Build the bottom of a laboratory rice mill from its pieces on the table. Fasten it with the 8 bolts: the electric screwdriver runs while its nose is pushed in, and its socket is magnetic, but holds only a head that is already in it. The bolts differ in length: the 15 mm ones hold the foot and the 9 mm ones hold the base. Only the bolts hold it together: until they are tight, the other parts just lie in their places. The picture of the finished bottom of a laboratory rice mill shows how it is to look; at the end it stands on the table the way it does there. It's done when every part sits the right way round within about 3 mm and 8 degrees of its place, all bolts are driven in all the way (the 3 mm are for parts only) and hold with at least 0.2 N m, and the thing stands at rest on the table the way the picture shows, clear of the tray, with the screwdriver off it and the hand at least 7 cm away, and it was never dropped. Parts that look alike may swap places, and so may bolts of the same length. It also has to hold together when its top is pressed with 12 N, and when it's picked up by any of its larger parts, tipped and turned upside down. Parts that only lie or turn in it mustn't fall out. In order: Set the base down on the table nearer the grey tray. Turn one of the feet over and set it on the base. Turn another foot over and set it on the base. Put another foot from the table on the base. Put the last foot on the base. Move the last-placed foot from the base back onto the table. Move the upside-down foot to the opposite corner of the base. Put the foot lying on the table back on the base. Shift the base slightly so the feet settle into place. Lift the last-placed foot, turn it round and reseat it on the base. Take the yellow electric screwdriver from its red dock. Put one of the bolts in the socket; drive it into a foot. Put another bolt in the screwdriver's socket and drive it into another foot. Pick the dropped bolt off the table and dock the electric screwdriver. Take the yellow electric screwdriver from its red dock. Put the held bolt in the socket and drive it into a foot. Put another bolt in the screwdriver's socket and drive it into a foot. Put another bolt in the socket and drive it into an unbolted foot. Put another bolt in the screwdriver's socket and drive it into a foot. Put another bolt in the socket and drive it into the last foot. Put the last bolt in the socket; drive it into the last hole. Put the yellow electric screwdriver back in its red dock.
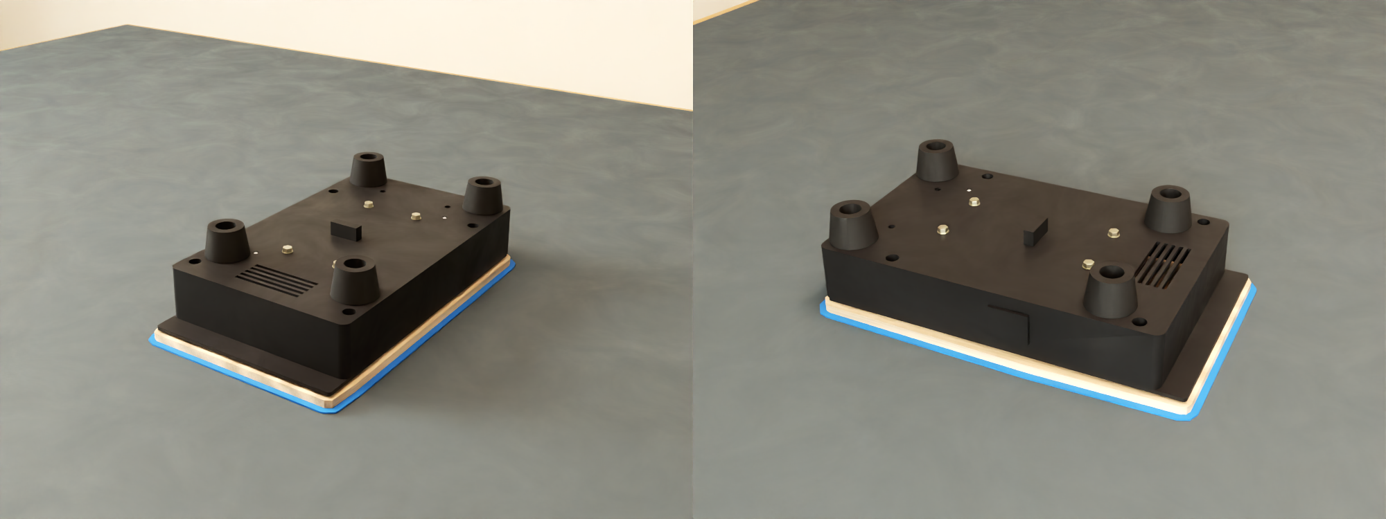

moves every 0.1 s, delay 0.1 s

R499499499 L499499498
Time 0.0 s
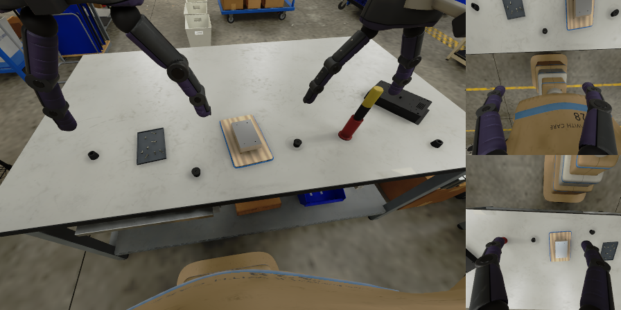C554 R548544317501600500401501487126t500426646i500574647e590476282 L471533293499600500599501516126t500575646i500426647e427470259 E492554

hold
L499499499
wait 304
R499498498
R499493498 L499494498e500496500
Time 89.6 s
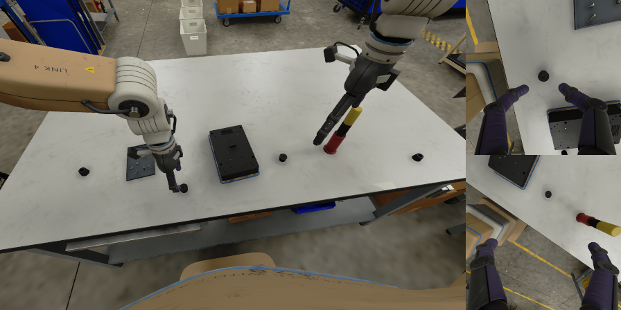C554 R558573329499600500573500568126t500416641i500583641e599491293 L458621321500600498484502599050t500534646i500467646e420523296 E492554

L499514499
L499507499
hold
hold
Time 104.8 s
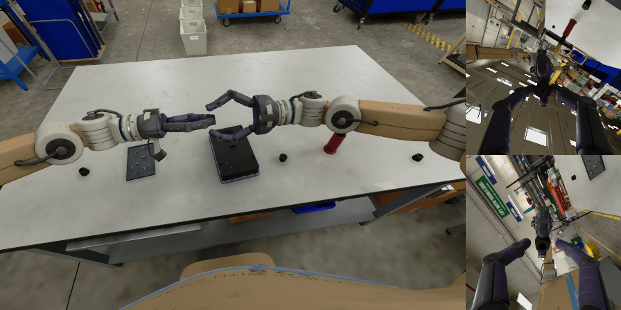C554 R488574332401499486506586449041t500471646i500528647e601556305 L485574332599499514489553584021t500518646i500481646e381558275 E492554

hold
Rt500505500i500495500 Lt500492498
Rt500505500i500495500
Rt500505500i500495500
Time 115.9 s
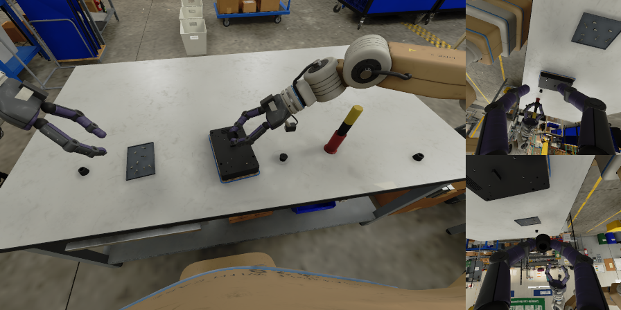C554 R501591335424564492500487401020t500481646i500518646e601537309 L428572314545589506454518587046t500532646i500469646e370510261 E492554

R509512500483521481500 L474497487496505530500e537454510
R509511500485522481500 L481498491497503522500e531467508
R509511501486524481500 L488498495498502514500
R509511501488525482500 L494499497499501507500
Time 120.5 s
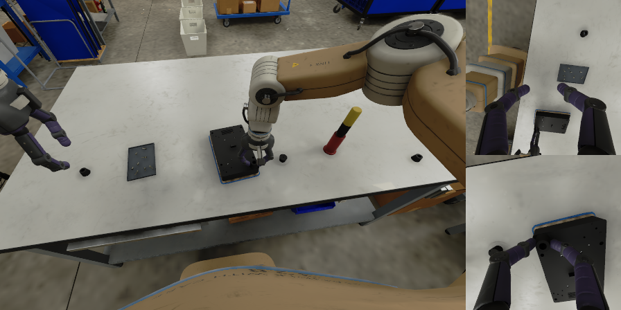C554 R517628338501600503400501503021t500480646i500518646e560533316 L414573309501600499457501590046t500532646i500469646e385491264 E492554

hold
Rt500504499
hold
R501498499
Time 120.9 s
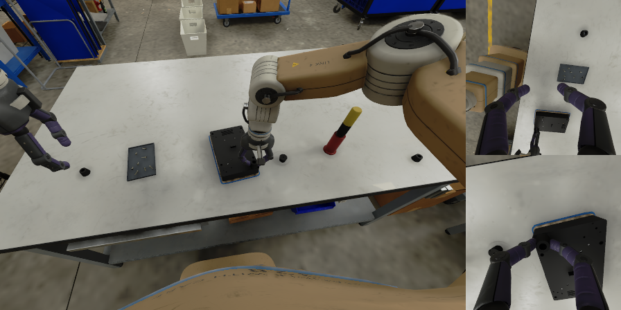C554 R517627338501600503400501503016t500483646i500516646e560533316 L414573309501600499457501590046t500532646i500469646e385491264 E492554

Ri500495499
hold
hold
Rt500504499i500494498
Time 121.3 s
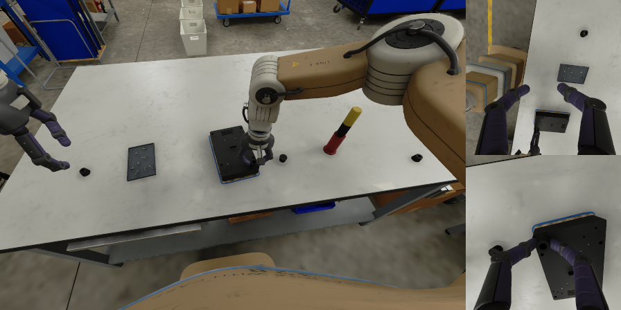C554 R517627338501600503400501503016t500483646i500516646e560532316 L414573309501600499457501590046t500532646i500469646e385491264 E492554

hold
hold
hold
hold
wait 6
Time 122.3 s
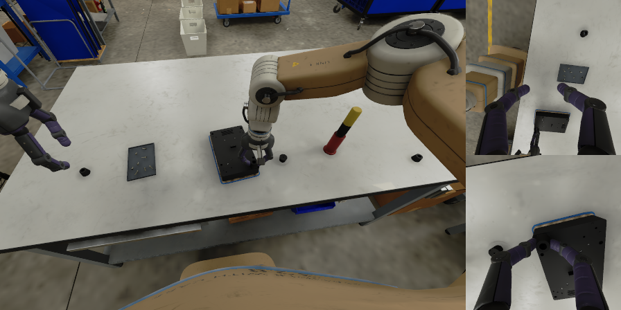C554 R517627338501600503400501503016t500483646i500516646e560533316 L414573309501600499457501590046t500532646i500469646e385491264 E492554

R501499498
R502500498
hold
R502500498
R502501499500499500500
R501500500500498500500
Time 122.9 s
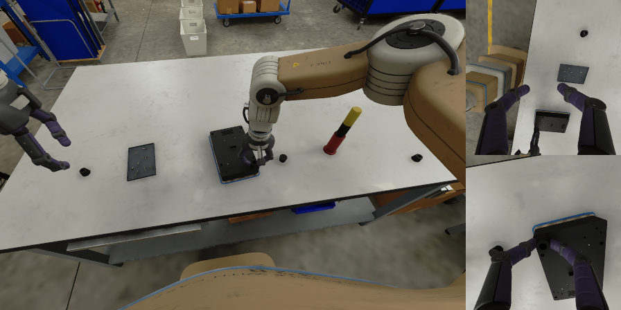C554 R517628338501600503400501503016t500483646i500516646e560533316 L414573309501600499457501590046t500532646i500469646e385491264 E492554

R500499499500500500500
R500499499500502500500
R500500499500503500500
R500500498500503500500
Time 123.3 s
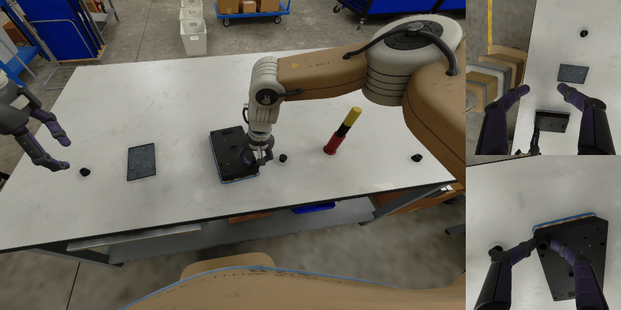C554 R517628338501600502400501503016t500483646i500516646e560533316 L414573309501600499457501590046t500532646i500469646e385491264 E492554

R501500498500501500500
R502500498500498501500
R502500499
R501500499
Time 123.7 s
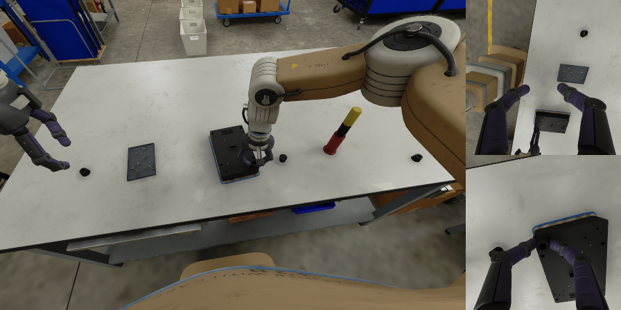C554 R517628338501600502400501504016t500483646i500515646e560533316 L414573309501600499457501590046t500532646i500469646e386491264 E492554

hold
hold
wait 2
R501500499
hold
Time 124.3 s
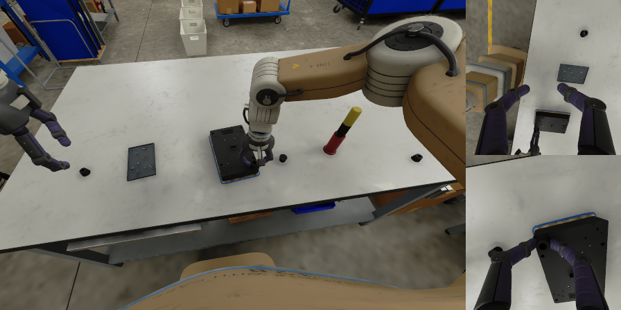C554 R517628338501600502400501503016t500483646i500515646e560533316 L414573309501600499457501590046t500532646i500469646e385491264 E492554

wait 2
Re504530499
hold
Rt500506498i500496499
hold
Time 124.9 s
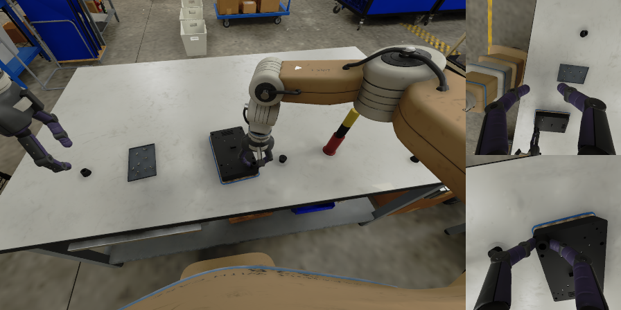C554 R517629338500600502400500503016t500482646i500515646e562542316 L414574309501600499457501590046t500532646i500469646e385491264 E492554

hold
R501500499
hold
hold
hold
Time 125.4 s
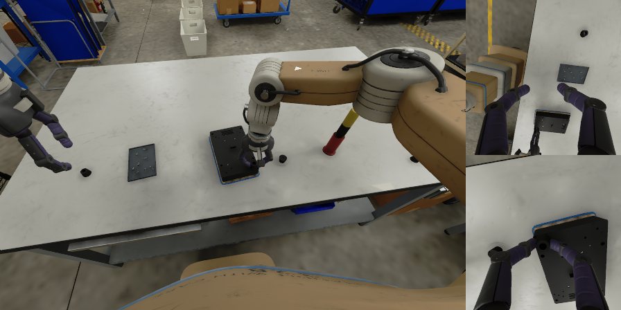C554 R517629338501600502400500503016t500482646i500515646e562542316 L414574309501600499457501590046t500532646i500469646e385491264 E492554

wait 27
Rt500502499i500497499
Rt500499500i500501500
Rt500497500i500503500
hold
hold
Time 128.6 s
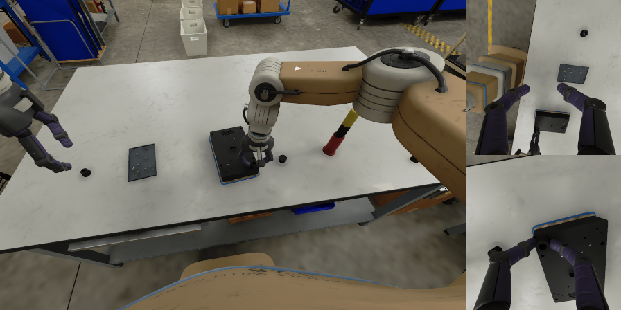C554 R517629338500600502400500503019t500480646i500516645e562542316 L414574309501600499457501590046t500532646i500469646e385491264 E492554

Rt500499500i500503501
Rt500490500i500515501
Ri500518501
Ri500519501
R501499498i500515501
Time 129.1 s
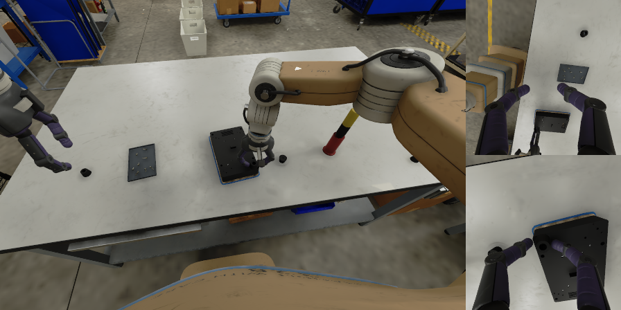C554 R517629338500600502400500503035t500472646i500524645e562542316 L414574309501600499457501590046t500532646i500469646e385491264 E492554

Ri500511501
Ri500507501e496497500
R501496499i500504501
R501491499i500502502
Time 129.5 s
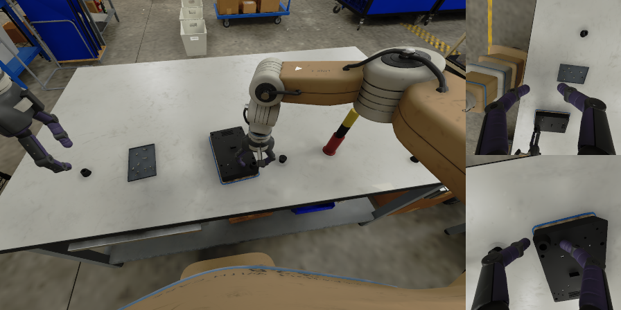C554 R517630338500600502400500503050t500470646i500536646e562541316 L414574309501600499457501590046t500532646i500469646e385491264 E492554

R501483499i500495501e498485501
R502475499i500492500e498476501
R505471498500498500500i500493499e503471501 Le502503501
R511470496500495500500e509468500
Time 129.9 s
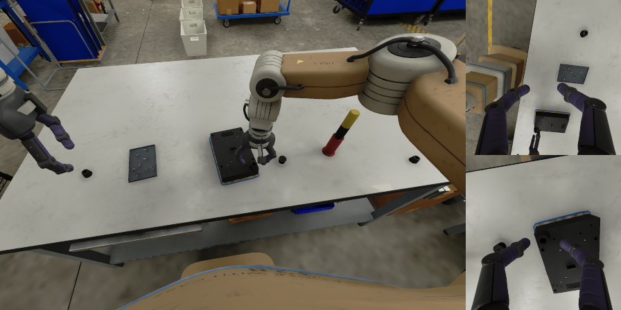C554 R517625338501600503400500503048t500470646i500535647e562537316 L414576309501600499457502590046t500532646i500469646e385492265 E492554

R521468495499490499500i500498500e517463497 Le503505500
R529463494499486500500e524457493
R536465492499485499500i500499500
R537461493499484500500
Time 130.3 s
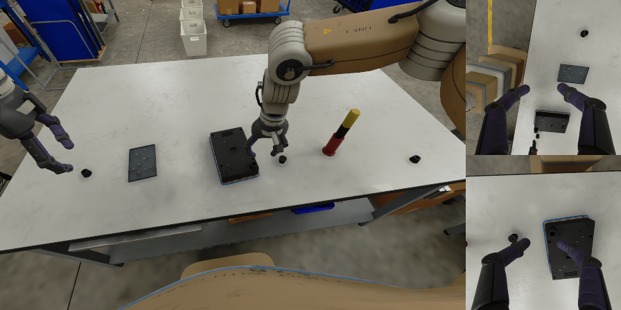C554 R525610336501600503401501490045t500470646i500531647e570519315 L414575309501600499457502590046t500532646i500469646e385492264 E492554

R536464493498483500500
R536464492498482499500e529470483
R534464491499483499500e525467480
R532465491499483499500
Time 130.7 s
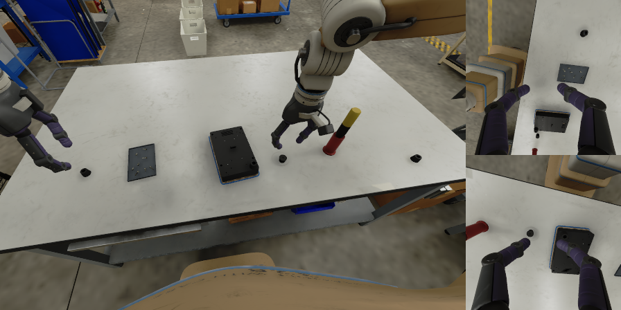C554 R540594333500600502406501466044t500470646i500530647e585506309 L414574309501600499457501590046t500532646i500469646e385491264 E492554

R531466492499484499500
R531468494499485499500e518480478
R526473495499487499500e512480479
R518481496499490499500
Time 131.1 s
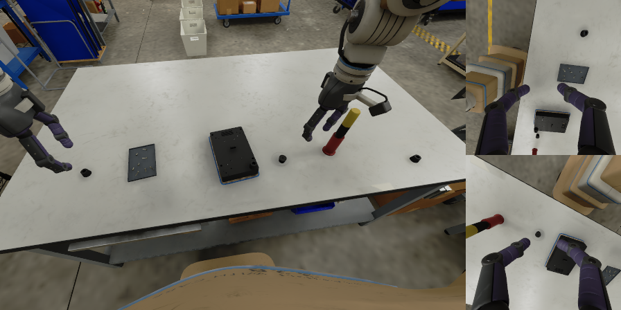C554 R553580330500600501417501445044t500470646i500530647e596496299 L414574309501600499457502590046t500532646i500469646e385492265 E492554

R509489498
R503495499500498500500
R501498499
hold
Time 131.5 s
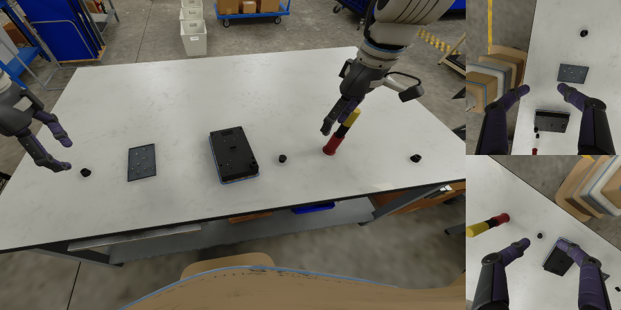C554 R558575330500600501422501437044t500470646i500530647e599492295 L414574309501600499457501590046t500532646i500469646e385491265 E492554

hold
hold
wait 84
R499501500t500498500i500501500
R498507503500499500500
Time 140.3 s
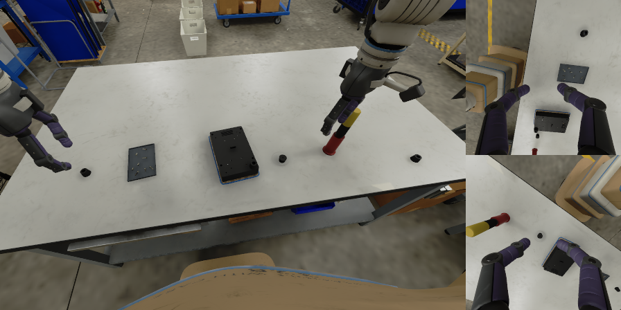C554 R558575330501600501422501437044t500470646i500530647e599492295 L414574309501600499457501590046t500532646i500469646e385491265 E492554

R496516507500497500500t500497500i500503500
R493527512500495500500
R490535516500494500500
R488539517500493500500
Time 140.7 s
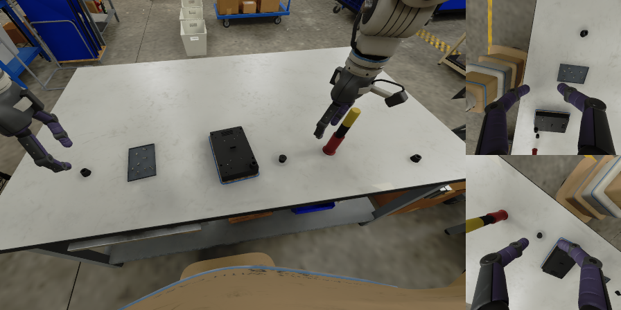C554 R556582333501600500425501434049t500467646i500532647e596496299 L414574309501600499457501590046t500532646i500469646e385491265 E492554

R487540517501493500500
R488540517501493500500
R489541518501493500500
R489541519501493501500e483537517
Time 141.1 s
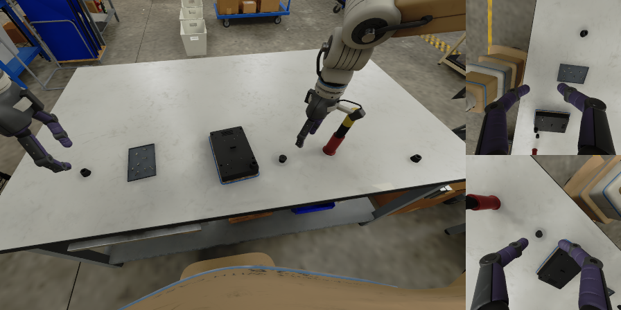C554 R551600341501600499432500426050t500466646i500533647e588506308 L414574309501600499457501590046t500532646i500469646e385491264 E492554

R490542518501493501500
R492539514501495500500
R493536511502496500500
R496531506e490528505
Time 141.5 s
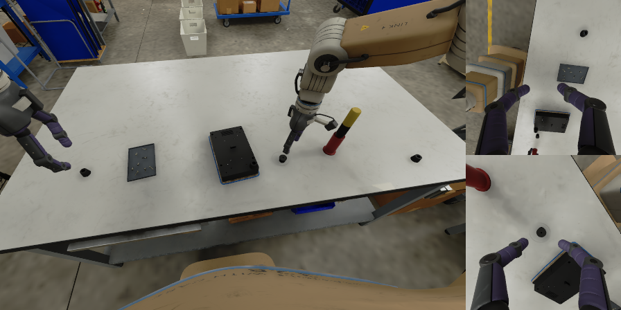C554 R547618349501600499439500420050t500466646i500533647e579520314 L414574309501600499457501590046t500532646i500469646e385491264 E492554

R499524502501499501500
R500516500
R500508500
hold
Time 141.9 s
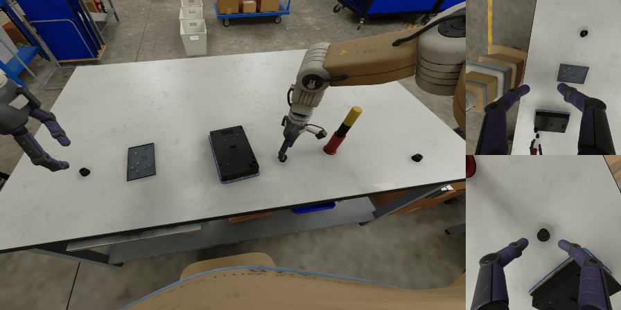C554 R546628351501600500441500419050t500466646i500533647e577528316 L414573309501600499457501590046t500532646i500469646e385491264 E492554

hold
hold
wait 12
R501500498
R501502498
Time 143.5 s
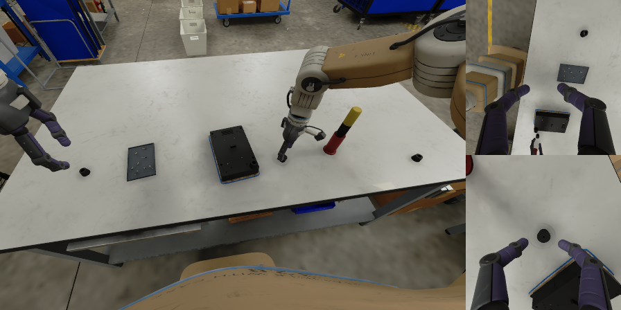C554 R545629351500600500441500419050t500466646i500533647e577529316 L414573309501600499457501590046t500532646i500469646e385491264 E492554

R500504498t500501500i500498500
R500507498t500505499i500493499
R500510498t500507498i500490498
R500511498t500509498i500487497
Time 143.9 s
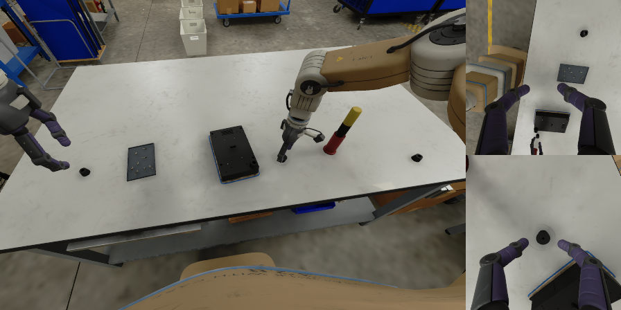C554 R545631351500600500441500419046t500468646i500531646e576531316 L414573309501600499457501590046t500532646i500469646e385491264 E492554

R500510498i500493499
R500508499t500497502i500505502
R500507499t500495502
R500506499
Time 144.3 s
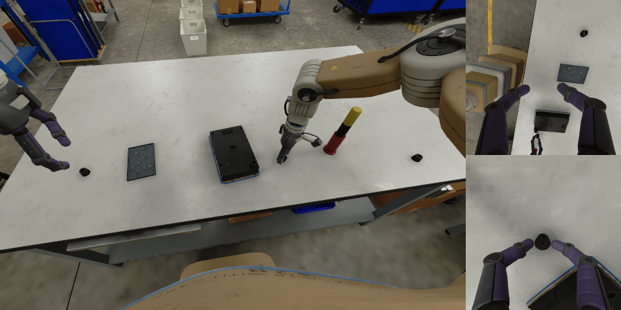C554 R545636350500600500441500419030t500475645i500522645e575534316 L414573309501600499457501590046t500532646i500469646e385491264 E492554

R501503499
hold
Ri500501500
Rt500505500i500495500
